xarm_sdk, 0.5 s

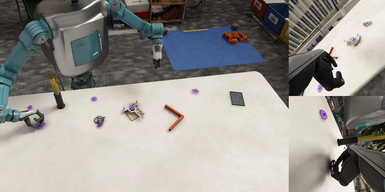R 311 -446 774, 51 27 -81, -28 95 14, 0, tips 17 38 106, 19 52 108, 7 44 67. L 483 253 912, 0 0 -100, -82 58 0, 9, tips 18 -30 106, 18 -65 108, 6 -43 74. Base. Camera 1258 -635 1876, -48 50 -72, 69 72 4
right.set_servo_cartesian([311.2, -445.9, 773.8, 170.4, 34.3, -169.1])
right.set_gripper_position(0)
right.move_thumb(17.5, 38.1, 105.7)
right.move_index(19.1, 51.9, 107.6)
right.move_middle(6.7, 43.5, 67.2)
left.set_servo_cartesian([483.1, 252.7, 912.2, 180.0, -0.2, -125.1])
left.set_gripper_position(82)
left.move_thumb(17.6, -29.8, 106.0)
left.move_index(17.6, -64.7, 107.9)
left.move_middle(6.2, -43.3, 74.0)
base.move(0.0, 0.0, 0.0)

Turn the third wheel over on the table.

right.set_servo_cartesian([311.4, -445.9, 783.9, 170.3, 34.2, -169.1])
right.move_thumb(17.7, 40.6, 104.6)
right.move_index(19.1, 49.5, 106.3)
right.move_middle(6.7, 43.5, 67.1)
left.set_servo_cartesian([483.1, 252.6, 912.4, 180.1, -0.2, -125.2])
left.set_gripper_position(78)
left.move_thumb(17.5, -29.7, 106.0)
left.move_index(18.0, -64.5, 107.1)
left.move_middle(6.1, -43.0, 74.1)
